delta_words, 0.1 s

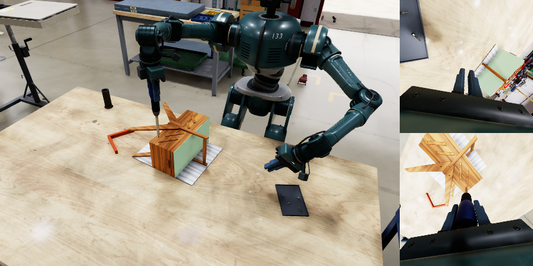R -154 493 853, 0 100 1, 50 1 -87, 35. L 271 744 755, -62 74 27, -76 -65 5, 9. Base. Camera 860, 1 61 79, 100 -1 0

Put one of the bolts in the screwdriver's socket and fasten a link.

R up 1 close 34 L right 4 down 3 near 6 tipaway 4 ccw 6 tipright 5 open 1 B500500500
